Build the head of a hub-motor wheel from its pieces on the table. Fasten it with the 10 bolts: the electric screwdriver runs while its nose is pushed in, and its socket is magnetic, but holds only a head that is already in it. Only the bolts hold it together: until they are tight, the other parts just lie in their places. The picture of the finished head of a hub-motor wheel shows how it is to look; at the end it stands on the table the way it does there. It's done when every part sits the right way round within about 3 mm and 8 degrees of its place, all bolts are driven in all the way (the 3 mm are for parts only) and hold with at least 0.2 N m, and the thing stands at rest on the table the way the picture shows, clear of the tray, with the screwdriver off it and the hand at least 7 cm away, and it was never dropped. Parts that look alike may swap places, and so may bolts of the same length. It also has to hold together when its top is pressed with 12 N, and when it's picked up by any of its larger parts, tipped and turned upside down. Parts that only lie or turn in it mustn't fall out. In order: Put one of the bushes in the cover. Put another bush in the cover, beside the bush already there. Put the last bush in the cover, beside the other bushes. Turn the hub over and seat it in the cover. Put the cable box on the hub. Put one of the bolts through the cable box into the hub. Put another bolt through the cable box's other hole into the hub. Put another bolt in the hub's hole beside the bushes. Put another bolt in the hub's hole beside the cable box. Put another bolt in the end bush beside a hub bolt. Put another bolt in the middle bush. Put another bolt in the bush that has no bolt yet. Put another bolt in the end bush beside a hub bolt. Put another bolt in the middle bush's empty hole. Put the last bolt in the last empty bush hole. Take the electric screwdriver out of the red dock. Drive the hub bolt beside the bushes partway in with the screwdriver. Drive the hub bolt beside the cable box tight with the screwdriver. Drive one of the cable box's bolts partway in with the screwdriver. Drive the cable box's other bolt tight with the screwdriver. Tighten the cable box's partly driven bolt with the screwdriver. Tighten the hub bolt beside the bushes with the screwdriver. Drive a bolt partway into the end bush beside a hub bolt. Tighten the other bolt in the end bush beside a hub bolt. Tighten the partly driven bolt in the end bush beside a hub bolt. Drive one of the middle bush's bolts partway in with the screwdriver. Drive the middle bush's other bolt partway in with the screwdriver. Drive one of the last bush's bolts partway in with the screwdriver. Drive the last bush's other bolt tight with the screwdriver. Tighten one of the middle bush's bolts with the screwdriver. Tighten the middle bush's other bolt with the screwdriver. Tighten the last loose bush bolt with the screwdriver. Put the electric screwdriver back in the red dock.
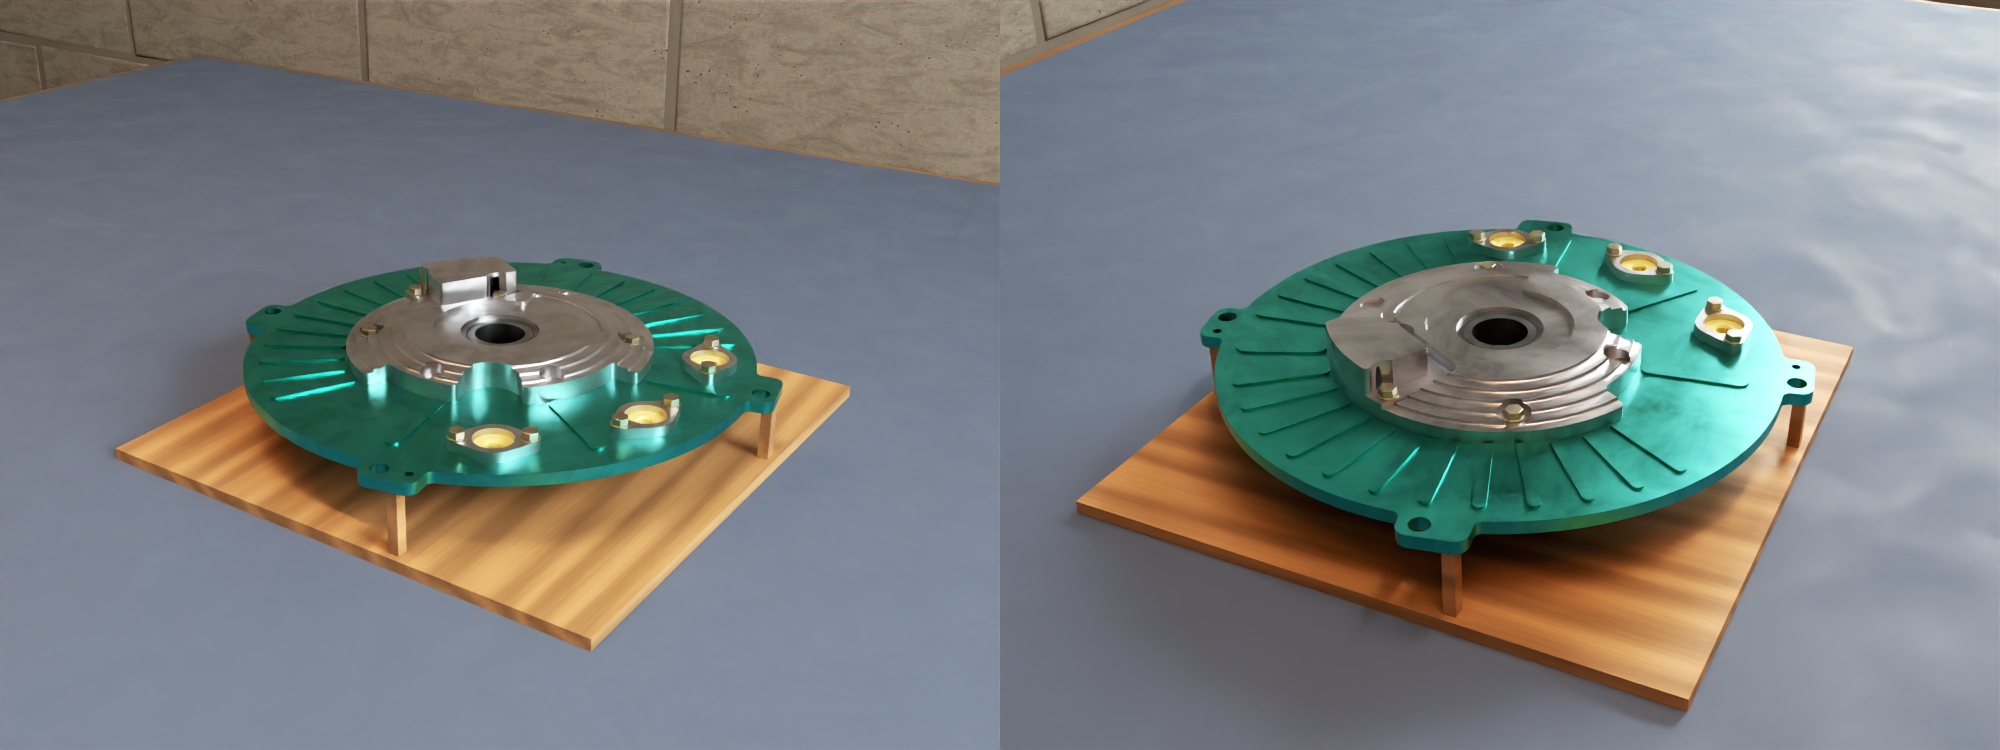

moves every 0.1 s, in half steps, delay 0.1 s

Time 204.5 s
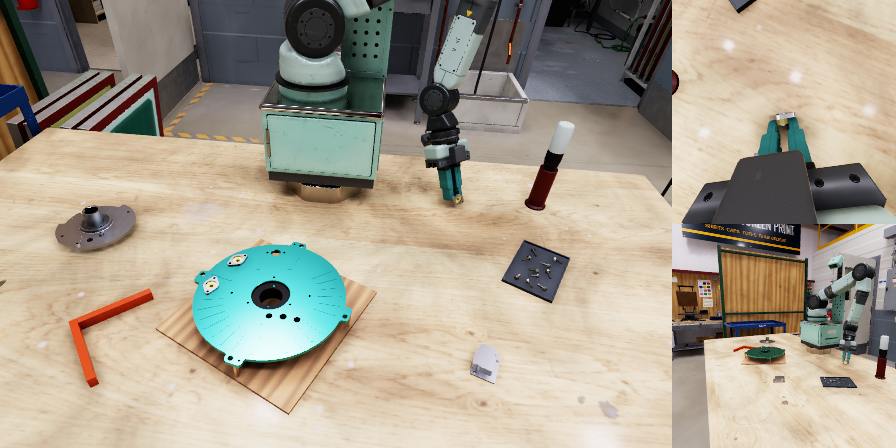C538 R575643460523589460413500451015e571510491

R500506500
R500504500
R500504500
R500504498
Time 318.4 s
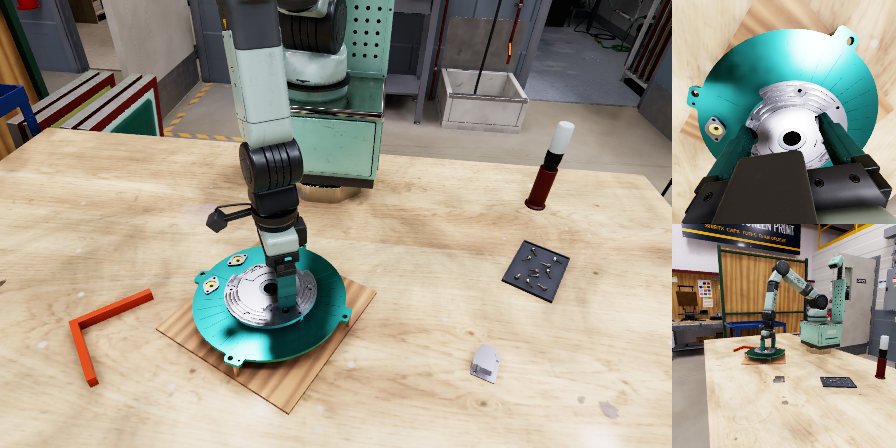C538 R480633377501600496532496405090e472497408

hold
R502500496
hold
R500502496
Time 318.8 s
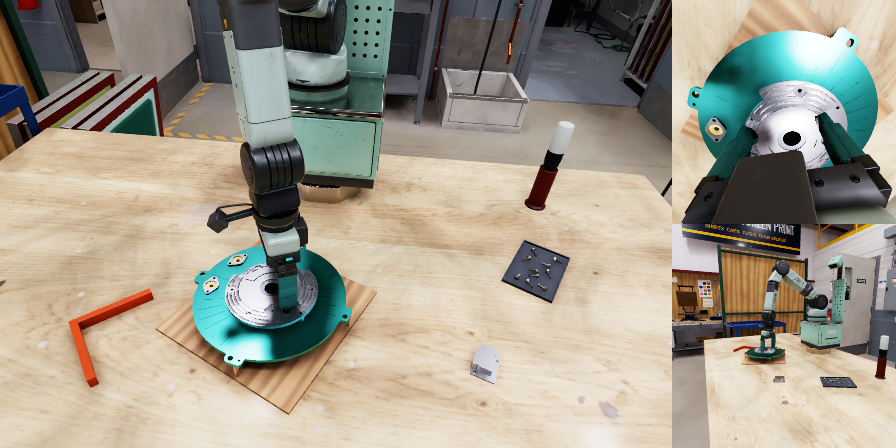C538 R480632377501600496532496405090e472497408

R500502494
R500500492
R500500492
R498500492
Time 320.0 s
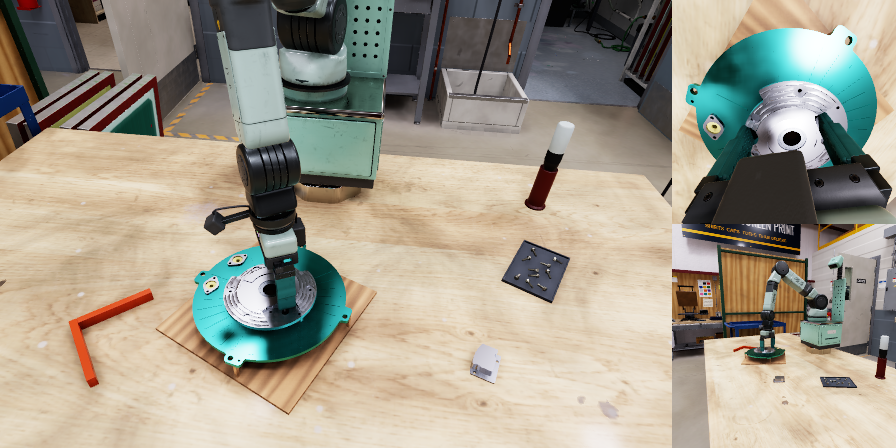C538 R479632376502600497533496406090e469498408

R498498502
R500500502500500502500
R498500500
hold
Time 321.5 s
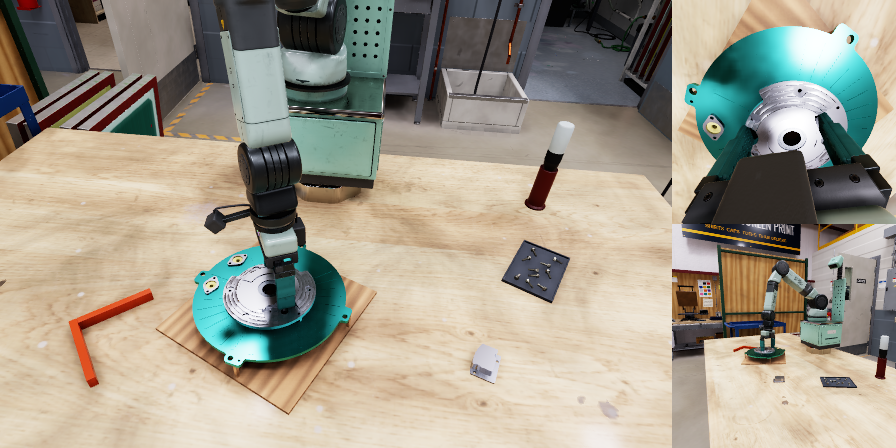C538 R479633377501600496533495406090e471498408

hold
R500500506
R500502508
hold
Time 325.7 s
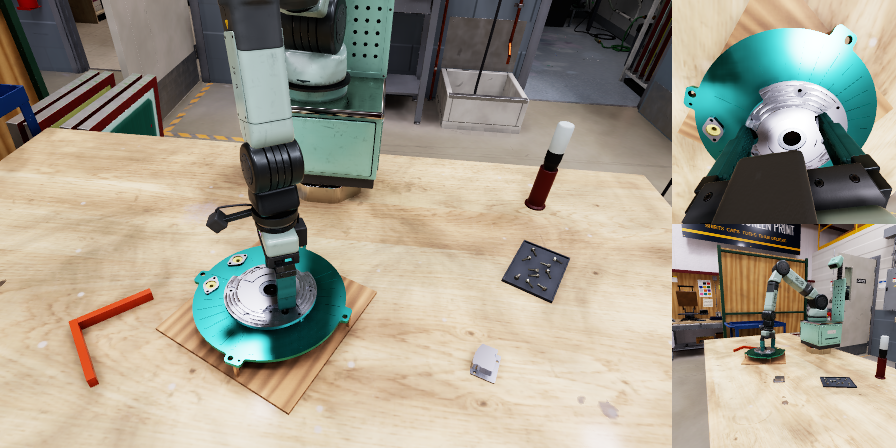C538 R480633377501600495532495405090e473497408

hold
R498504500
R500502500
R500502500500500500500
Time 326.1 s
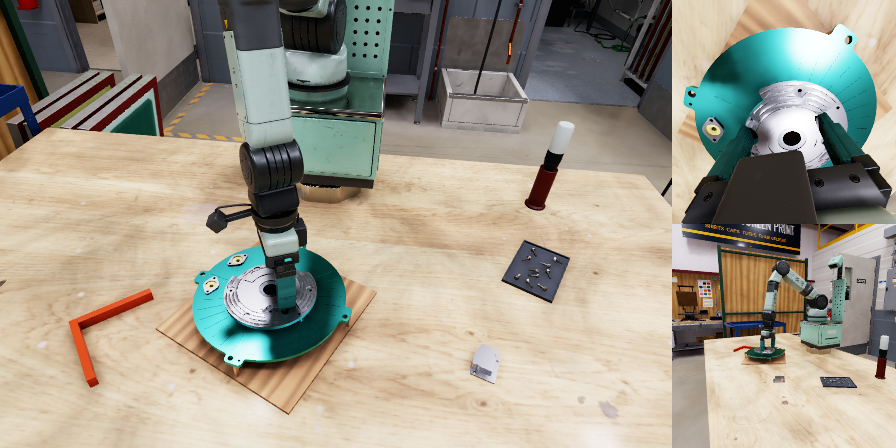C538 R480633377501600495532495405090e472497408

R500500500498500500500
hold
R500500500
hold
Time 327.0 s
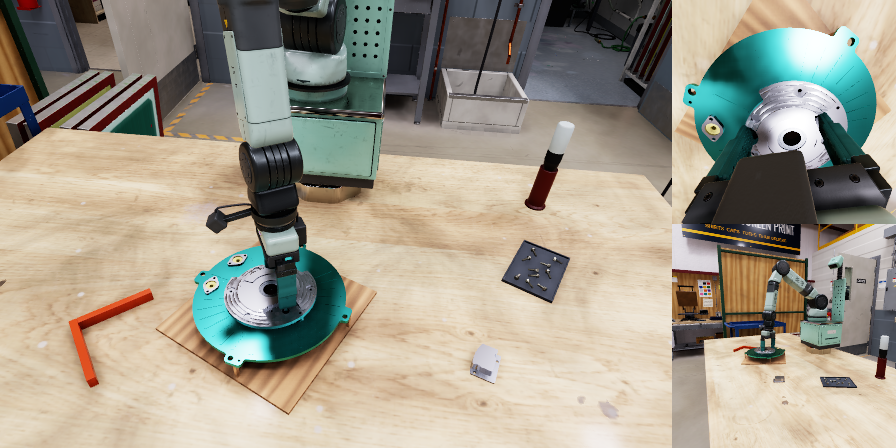C538 R480633377501600494534494406090e472497408

R504502500
R504502498500500500500
R504500496500494500500
R504500498500492500500
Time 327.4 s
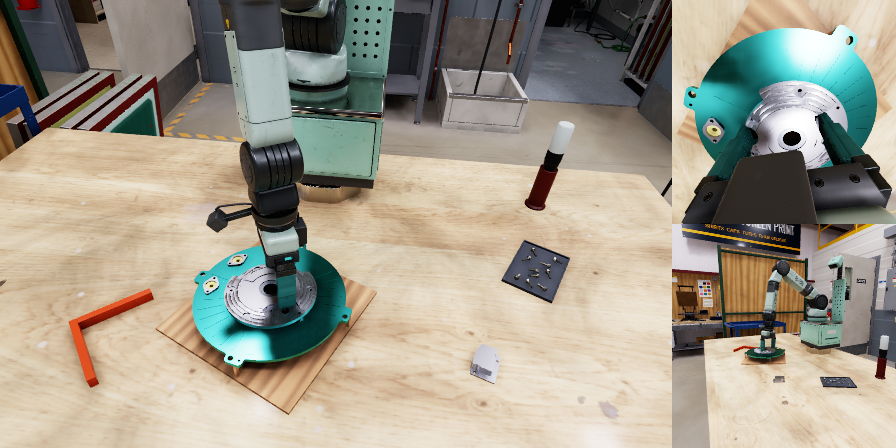C538 R480633377501600494532494405090e473497408

R504500498500498500500
R504502496500504500500
R504502498500506500500
hold
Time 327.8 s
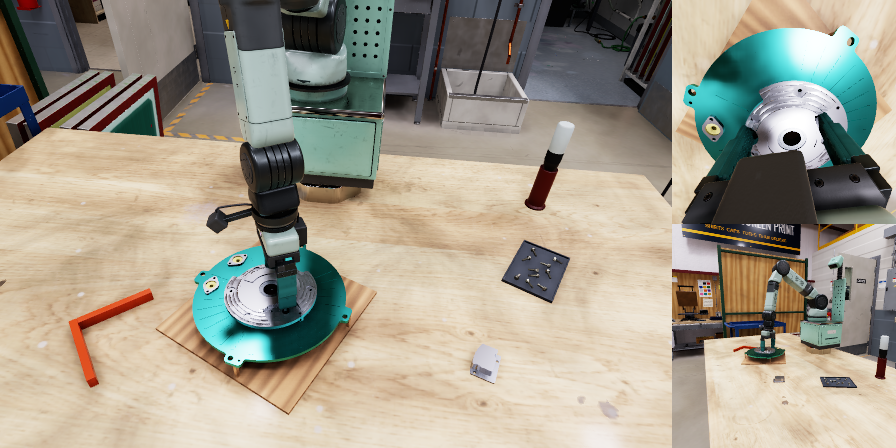C538 R480633377500600494533494406090e473497408

R502500500500496498500
R502500500500492500500
hold
R504500502500502500500
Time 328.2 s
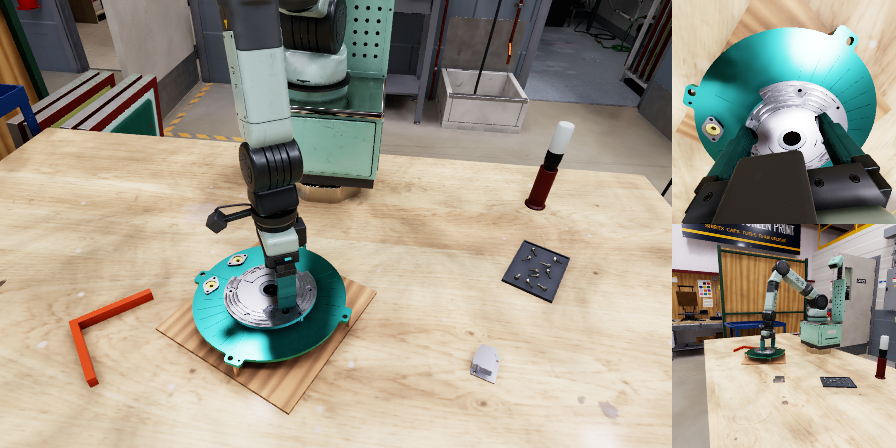C538 R480633377501600494534494406090e473497408

R504502502500506498500
hold
R504500500500498500500
R506500502500494500500
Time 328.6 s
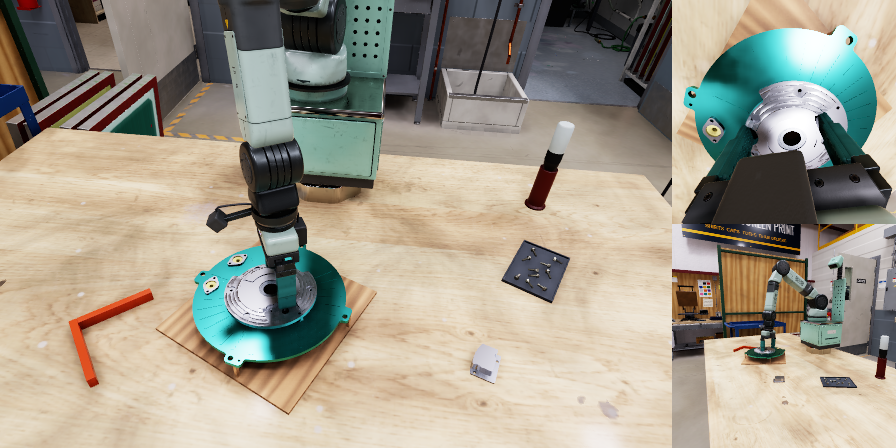C538 R480633377501600494532494405090e473497408

R506502502500494500500
R506502500500500500500
R508502500500504500500
R508500498
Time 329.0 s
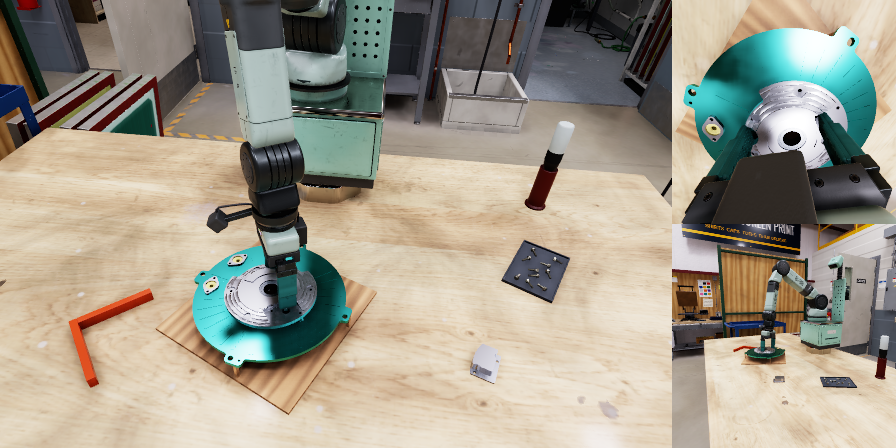C538 R480633377500600494533494406090e473497408

R506500498500502498500
R506500496500498498500
R506502494498494498500
R504502496498492500500
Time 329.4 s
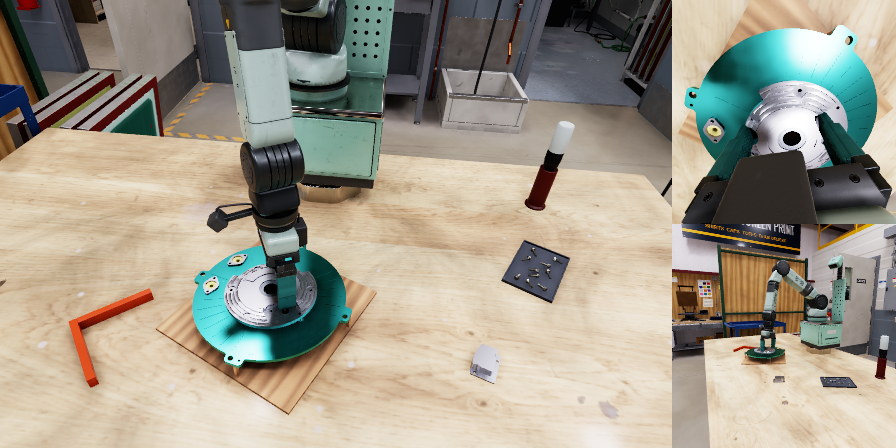C538 R480633377500600495532495405090e473497408

R504500498498496498500
R504500498
hold
hold
hold
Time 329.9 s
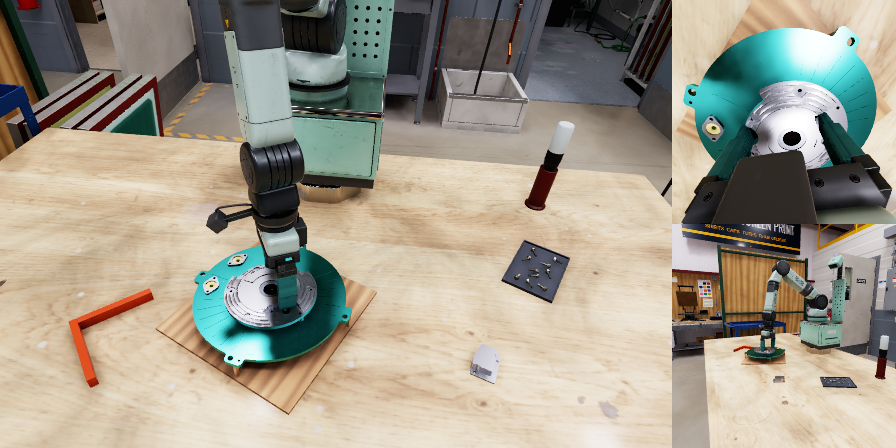C538 R480633377500600494534494406090e473497408

hold
Re458512503
Re458512503
Re458512503
Re458512503
hold
R504500498500502498500
hold
R502502498
R500502498498498500500
R500500500
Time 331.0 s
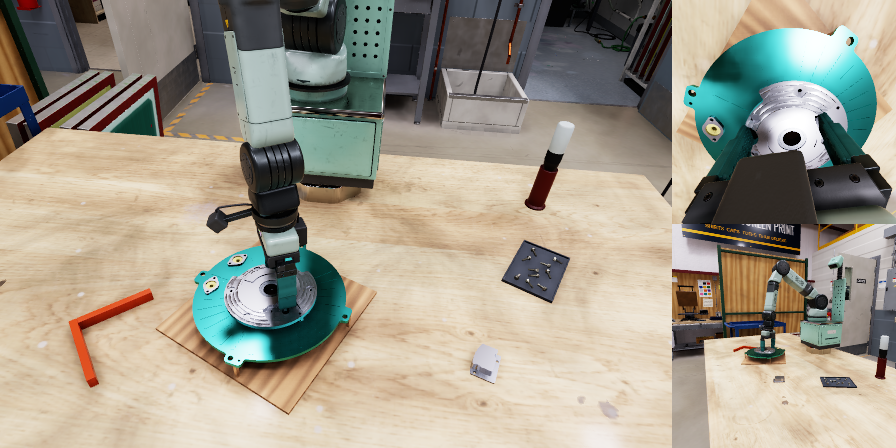C538 R480633377501600494533494406090e473497408

R500500500500496500500
hold
R502500498500498500500
R502502498
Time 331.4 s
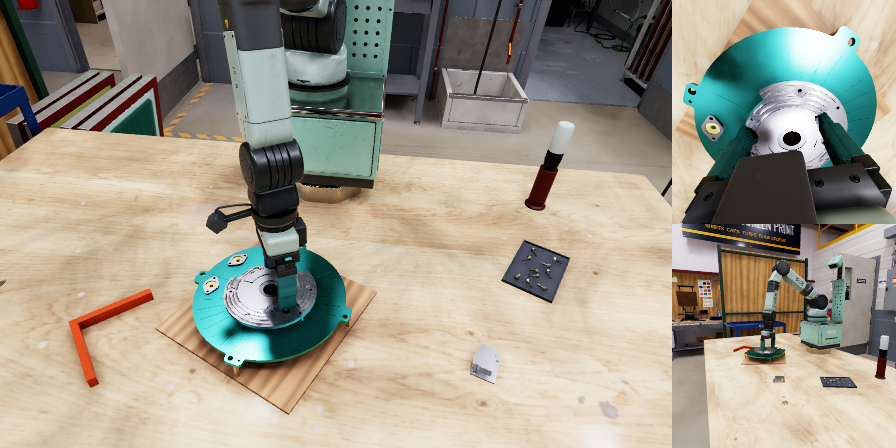C538 R480633377501600494535494406090e473497408

R500502500
R500500500
R502500500
R504500500
hold
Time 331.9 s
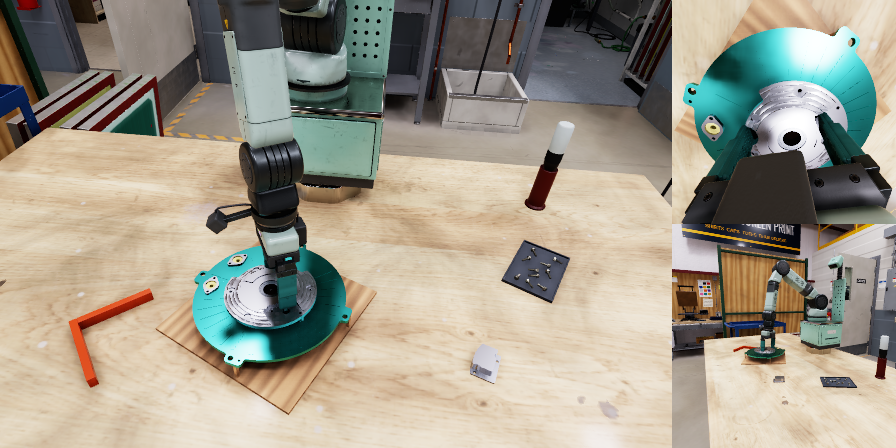C538 R480633377501600494535494406090e472497408

R506502500
hold
R506500496
hold
hold
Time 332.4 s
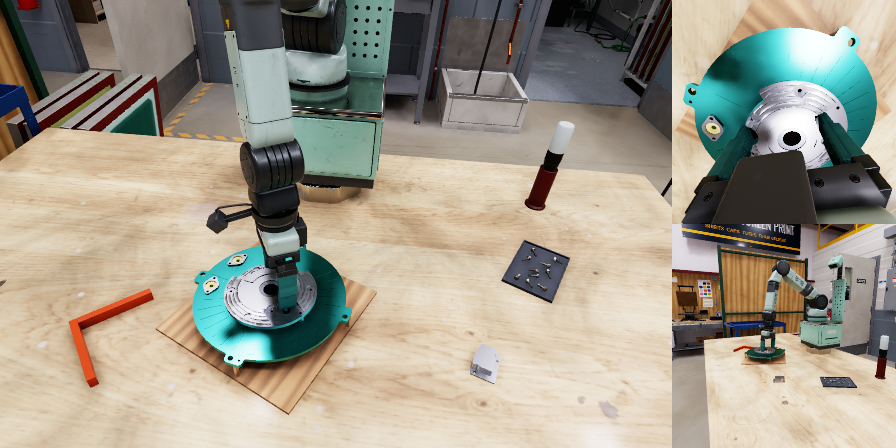C538 R480633377500600494535495406090e473497408

R504502494
hold
R502500494
R500500494
R500500496
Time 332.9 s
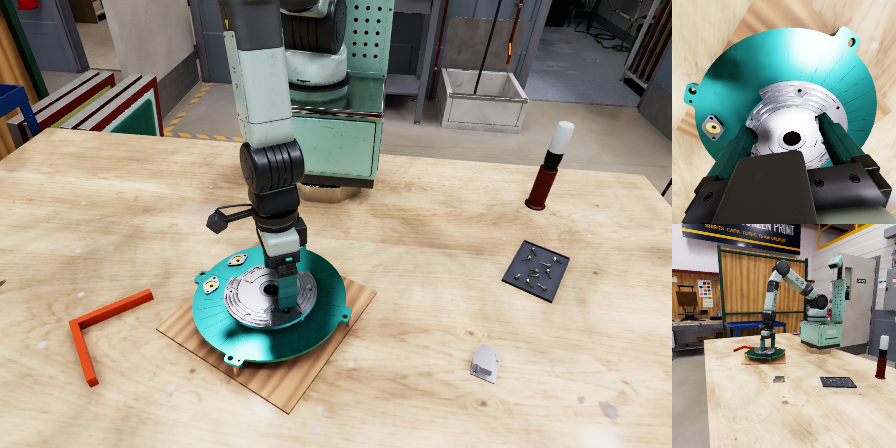C538 R480633377500600495535495406090e472497408

hold
R500500498
R498500500
R500500500
R502500502
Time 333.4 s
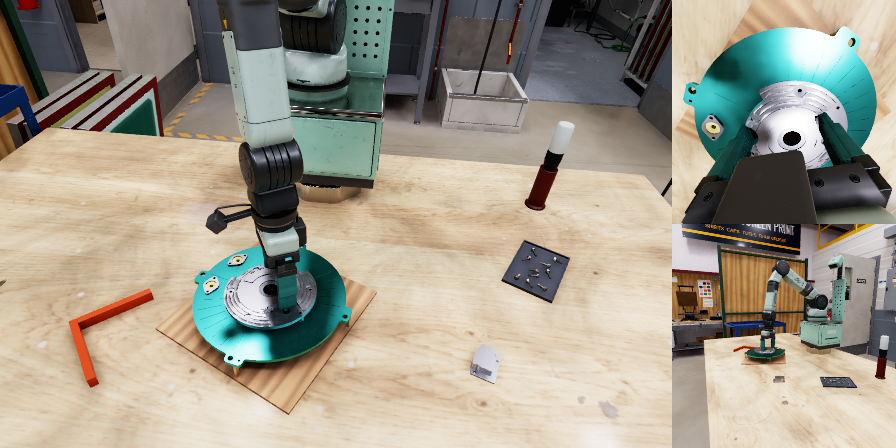C538 R479633377501600494535494407090e472497408

R500500500
R498500500500498500500
R498502500
R500502500500498500500
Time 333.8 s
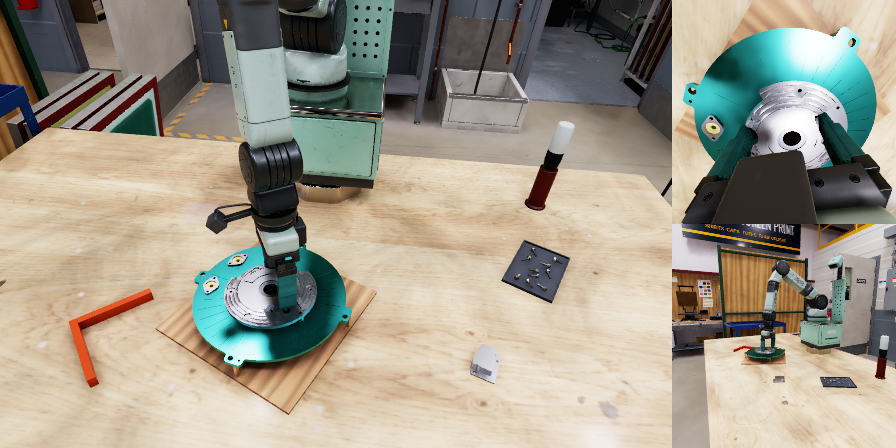C538 R479633377501600494536494407090e472497408

R500502500502496500500
hold
R500500500502496502500
R504500502
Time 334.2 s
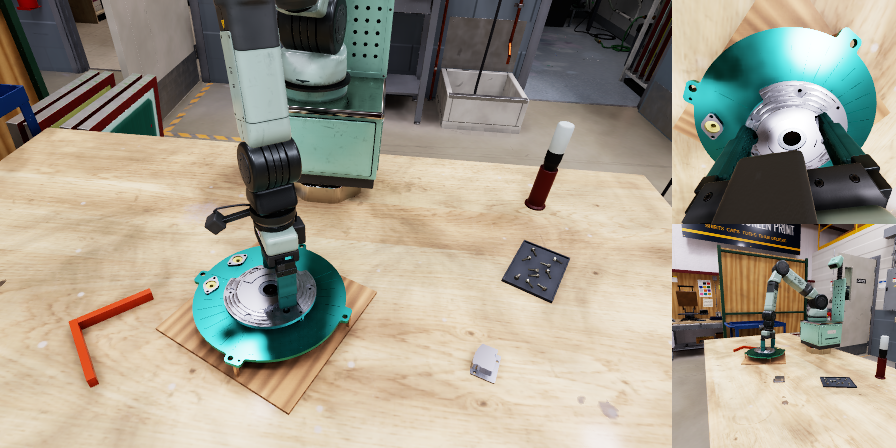C538 R479633377502600494537493407090e471497408

R506502502500498500500
R508502502
R508502500
R510500499
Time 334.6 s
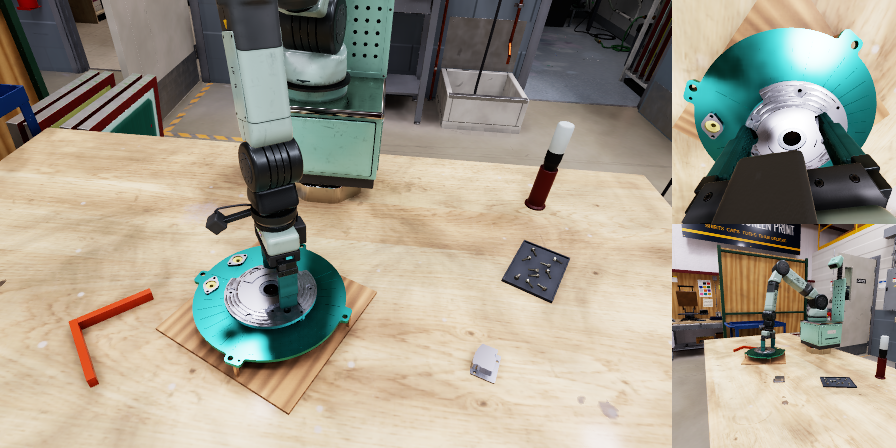C538 R479633377501600494538494408090e472497408

R514500499
R514502497
R512502497
R508502498500500496500
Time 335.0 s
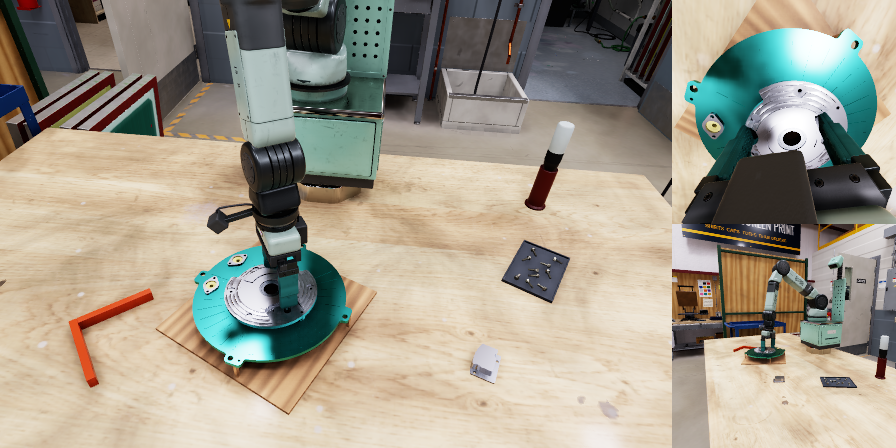C538 R480633377500600494538495407090e473497408

R502500498
R500500498498502498500
R496500500
R494500500500500500500
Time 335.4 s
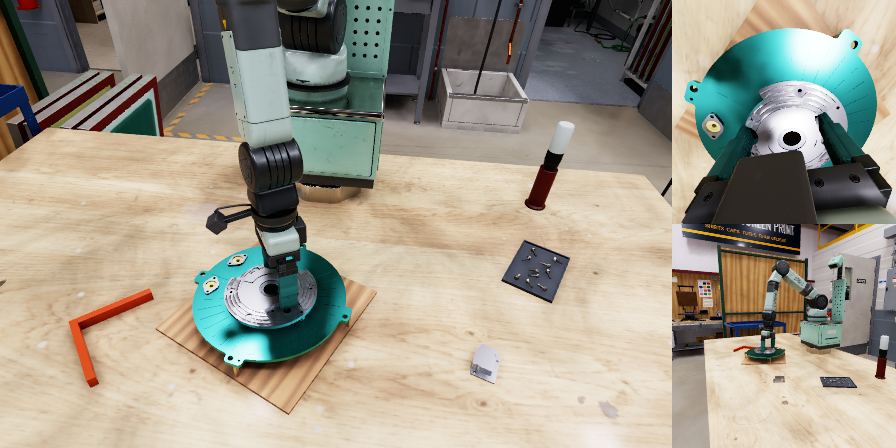C538 R480633377501600494537494407090e472497408

R496500500500496502500
R500502502500496502500
R502502502502496500500
R502502500
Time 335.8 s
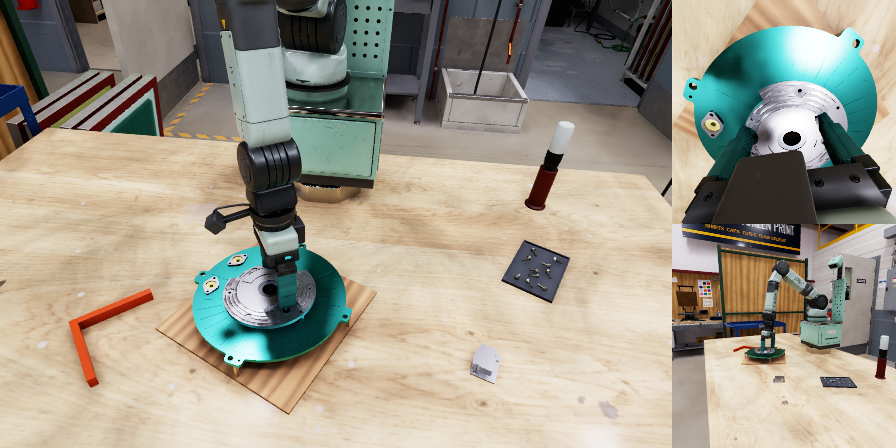C538 R479633377501600493539493408090e472497408

R502502500502498500500
hold
R502502502
R500500502
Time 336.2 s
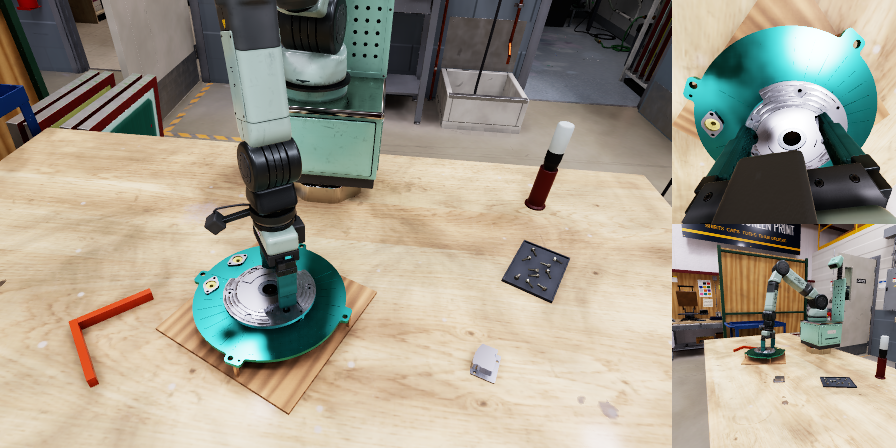C538 R479633377501600493539493408090e472497408

R502502500502500500500
hold
R500502498
R498500496
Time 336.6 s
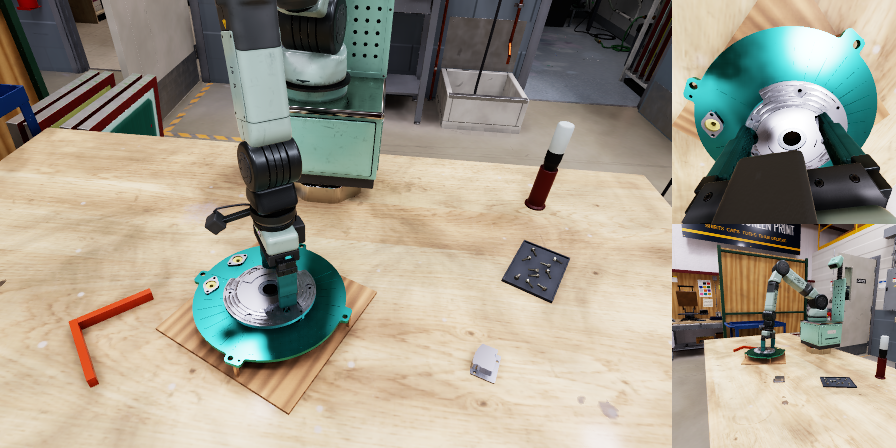C538 R479633377501600493539493408090e472497408

R498500494
R496502494
R494502494
R492500492
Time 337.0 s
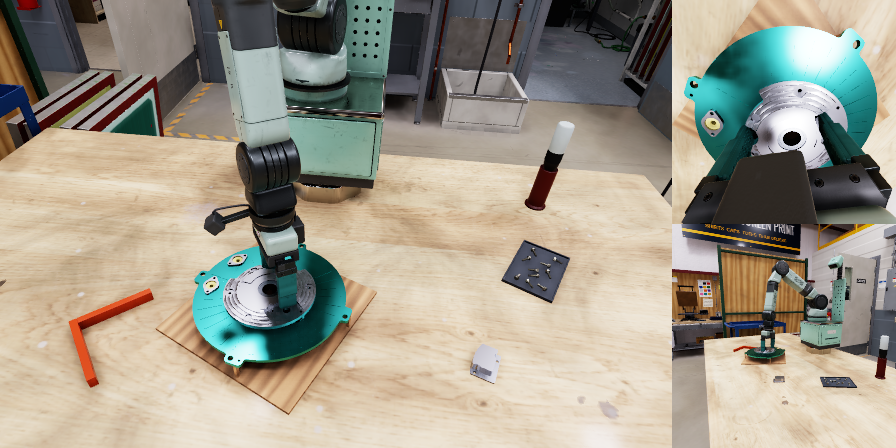C538 R479633377502600494540494408090e470498409

R490500493
hold
R494500496498500500500
R496500500498500498500
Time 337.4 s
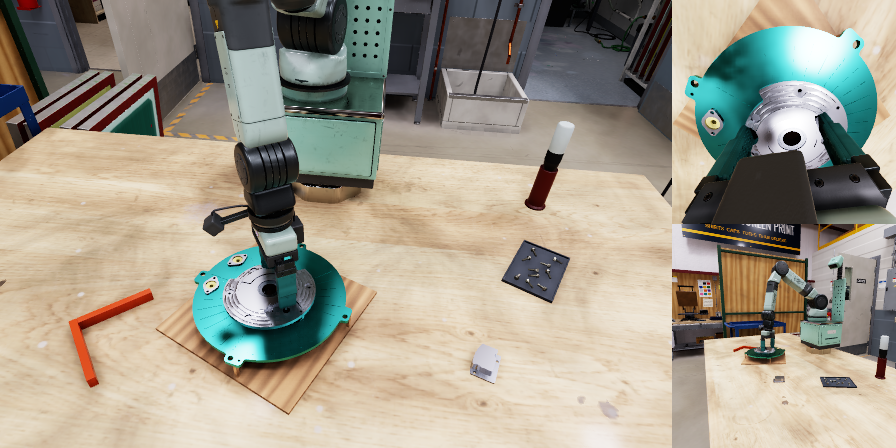C538 R479633377502600495540495408090e469498409

R498500500498500498500
R500498502500500498500
R502494502
R502492502
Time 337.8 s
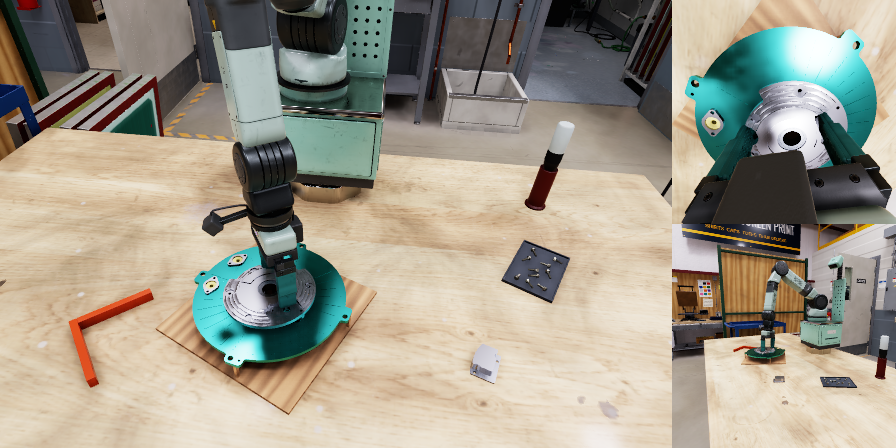C538 R479633377504600494540493409090e467498409

R498496498
R498500498
R498500498
R500502500
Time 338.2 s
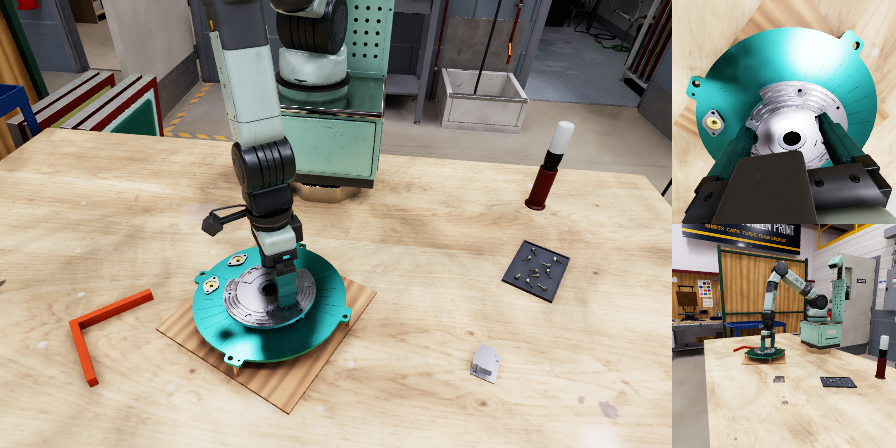C538 R479633377504600495540493409090e467498409

hold
R500502500
hold
R500502502
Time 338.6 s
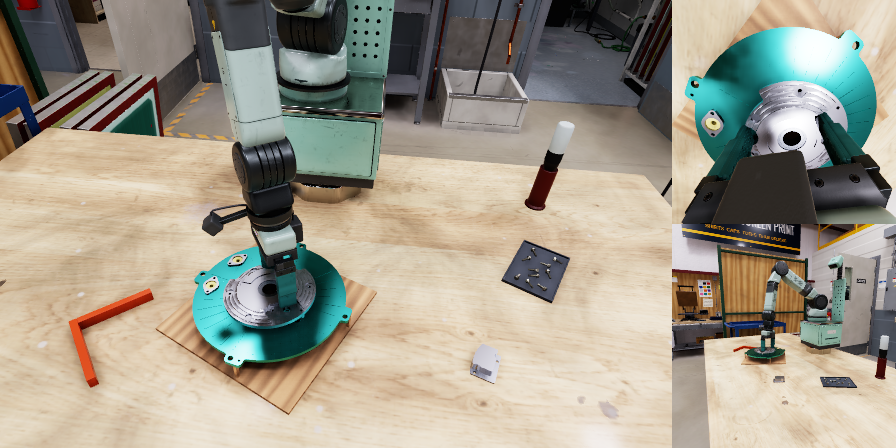C538 R479633377504600494540493409090e468498409

R498502502
R496502502
R496500504
R496502506
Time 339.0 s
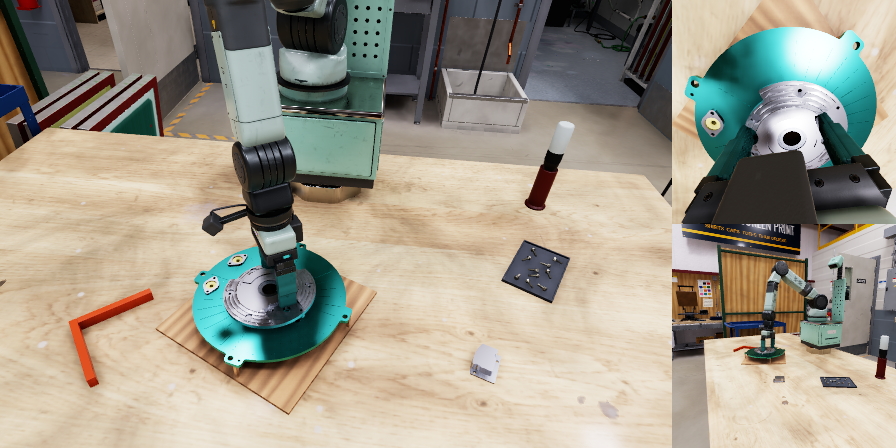C538 R479633377504600494540492409090e468498409

hold
R496502502
R498502502
R498502500
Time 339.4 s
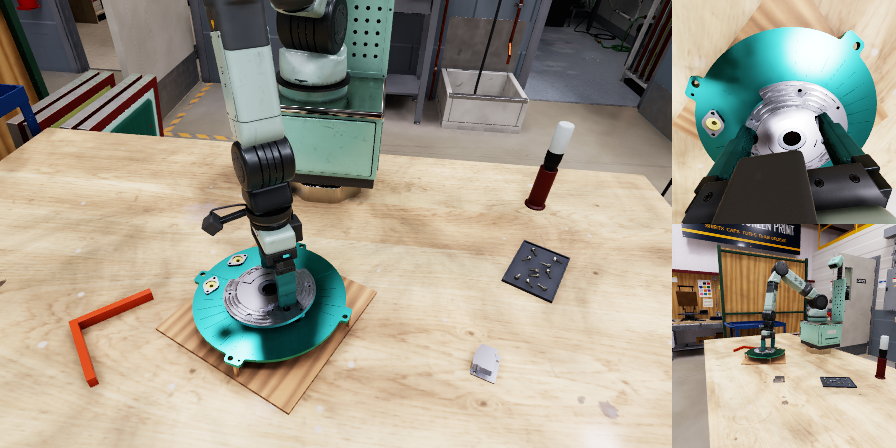C538 R479633377505600493540492409090e467498409

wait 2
R498502504
R496500506
hold
R498502502
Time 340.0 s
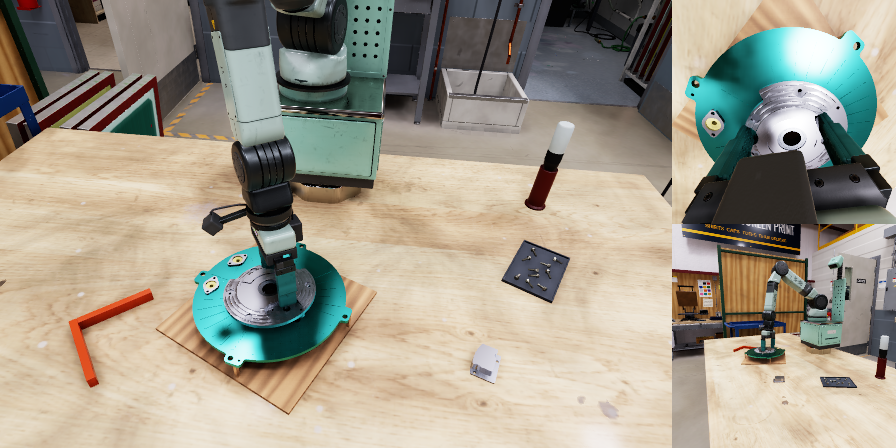C538 R479633377505600493540492409090e467498409

R500502502
R500504502
hold
R500502502
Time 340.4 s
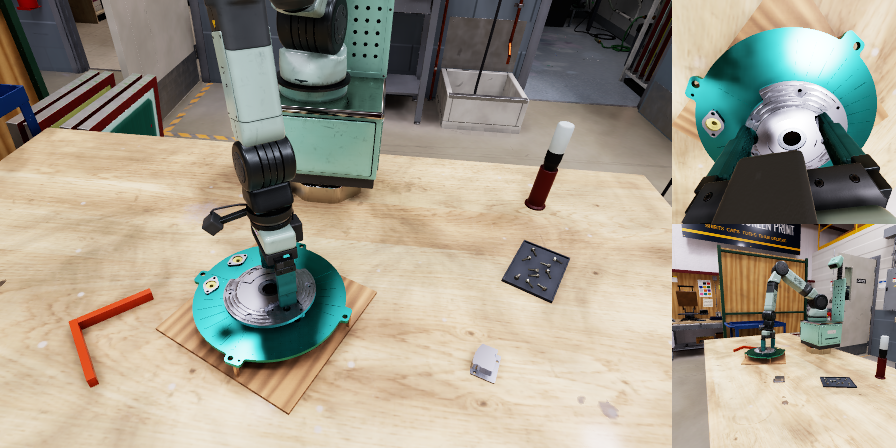C538 R479633378504600493540492409090e468498409

R500500504
R500502506
R501502510
R501502512
R503502514
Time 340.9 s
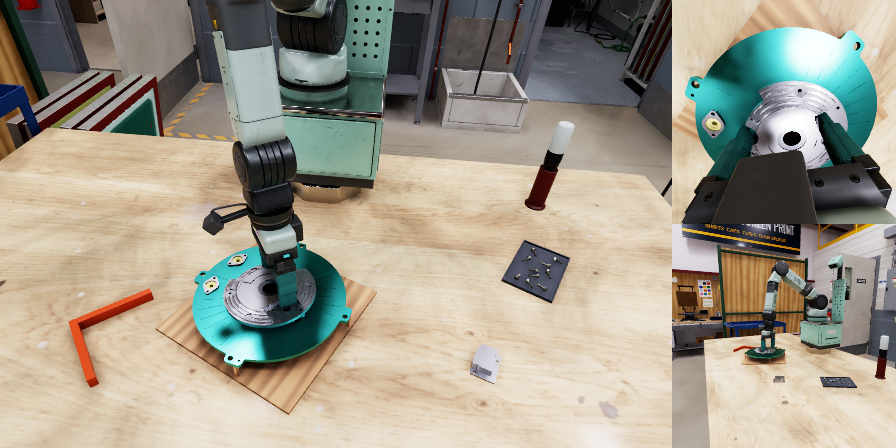C538 R479633378504600493540492409090e468498409

hold
R504504508502500498500
R502504504500500498500
R502504502500502498500
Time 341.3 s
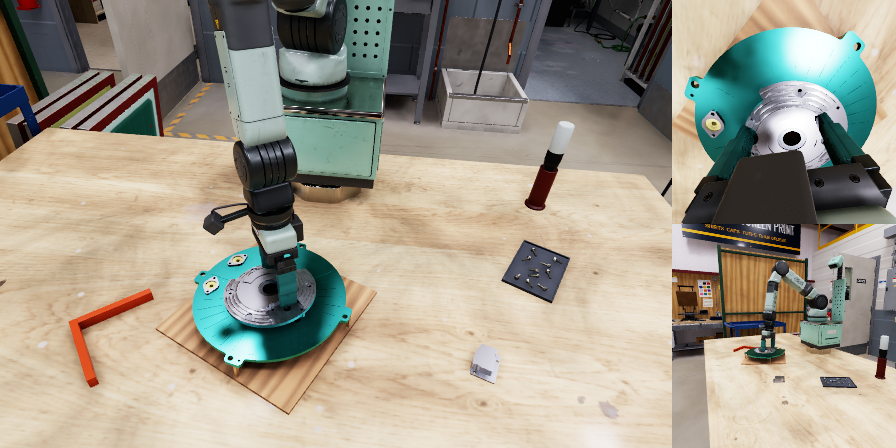C538 R479633378504600492541491409090e469498409

R502504500498502498500
R502502500496500498500
hold
R502500500
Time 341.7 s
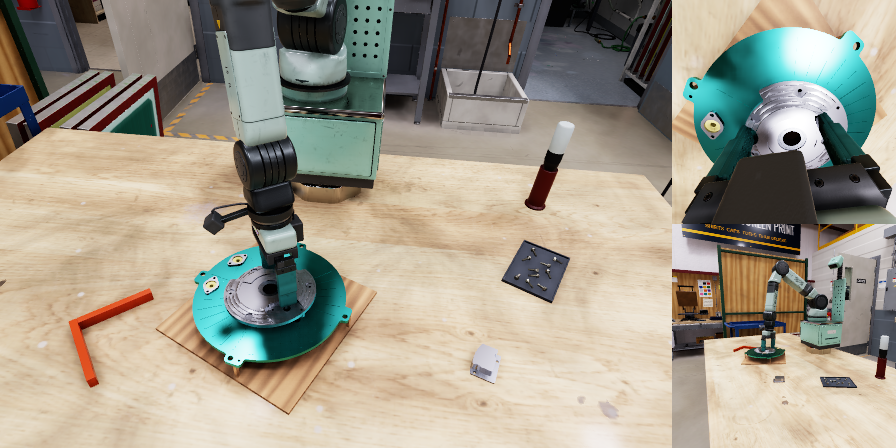C538 R479633378504600491540490409090e470497409

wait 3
R502502498
hold
R500500500
R502500502
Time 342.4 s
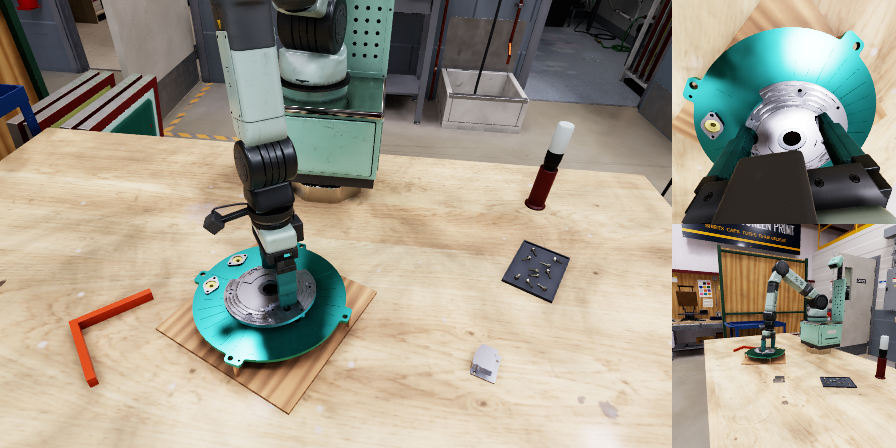C538 R479633378504600491540490409090e470497409

hold
R504500500
hold
hold
R506502500
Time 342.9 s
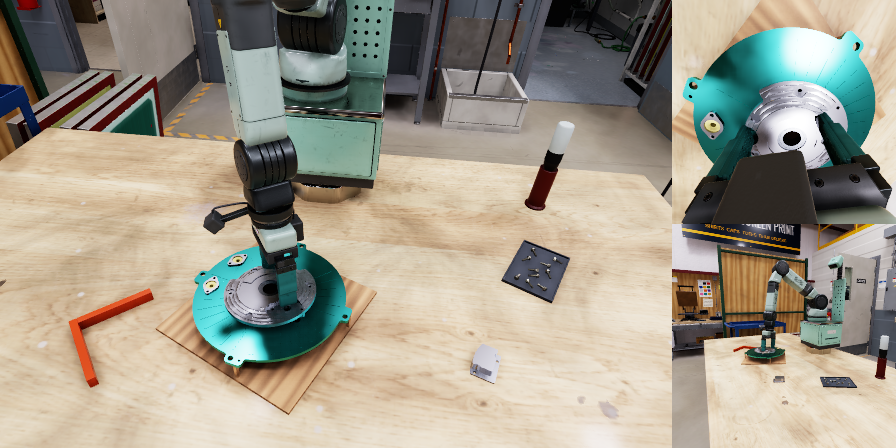C538 R479633378504599490540490409090e470497409

R506502496
R504500496
R504500498
R502500500
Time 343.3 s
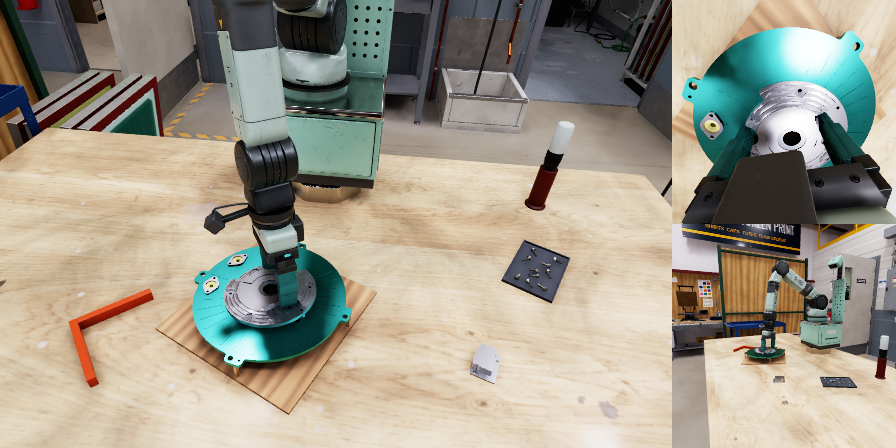C538 R479633377504600491540490409090e470497409

hold
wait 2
R500500500
R500500498
R498502498
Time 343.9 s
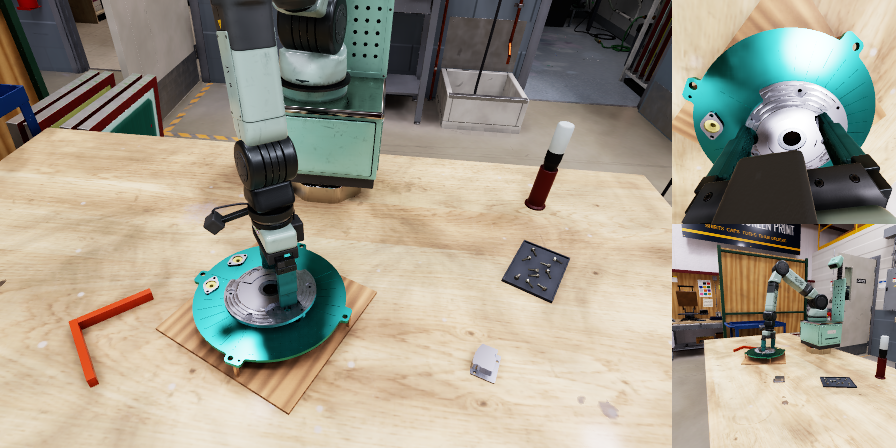C538 R479633377504599491540490409090e470497409

R496500500
hold
R496500500
hold
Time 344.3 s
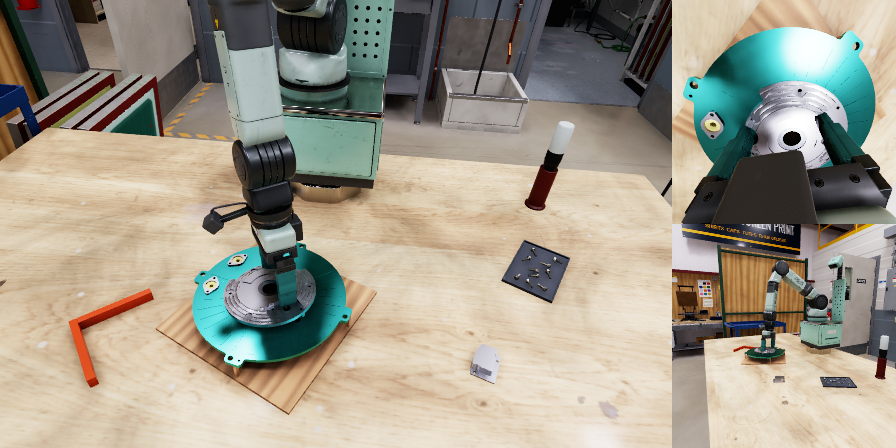C538 R479633378505599491540490409090e469497409

R496502502
R496500504
R498500506
hold
R500502506
